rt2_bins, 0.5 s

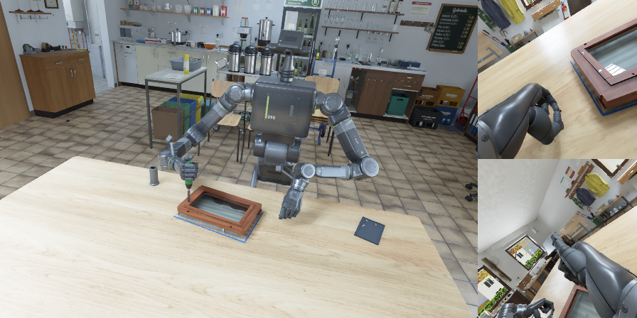R 439 -247 226, -11 99 6, 98 10 18, 0, tips 65 95 79, 22 41 70, 5 36 66, -11 33 65, -27 35 69. L 395 82 22, 0 -21 -98, -100 7 -1, 0, tips 18 -41 105, 19 -53 107, 6 -45 63, -10 -43 56, -22 -42 51. Base. Camera 1392 79 779, -87 -17 -45, -23 97 7

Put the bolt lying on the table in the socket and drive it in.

0 128 128 128 128 128 128 255 128 128 128 128 128 128 128 128 128 128 128 128 128 128 128 128 128 128 128 128 128 254 128 128 128 128 128 128 128 128 128 128 128 128 128 128 128 128 128 128
